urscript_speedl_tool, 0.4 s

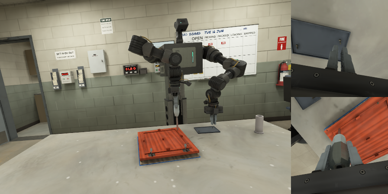R 181 210 858, 0 100 0, -27 0 -96, 34. L 449 379 921, 0 100 0, 100 0 -5, 8. Base. Camera 428, -1 16 99, 100 9 0

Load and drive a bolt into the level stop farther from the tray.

speedl(in_tool([0.000, 0.000, 0.010, 0.00, 0.00, 0.00]), a=5) # right
rq_move(199) # right
speedl(in_tool([0.000, 0.000, 0.000, 0.00, 0.00, 0.00]), a=5) # left
rq_move(234) # left
set_base([0.000, 0.000, 0.000])
